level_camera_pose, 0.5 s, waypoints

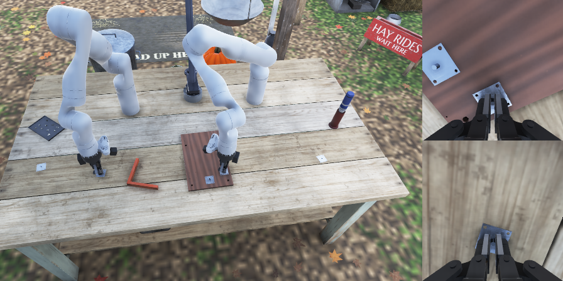R -441 1057 675, 0 100 0, 33 0 -94, 6. L 92 1048 690, 0 100 0, 31 0 95, 4. Camera 1844, 3 78 63, 100 -3 0
R390764419500600500533500406006 L523762423500600500531500595004

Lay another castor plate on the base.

R390764419500600500533500406000 L523762423500600500532500595016
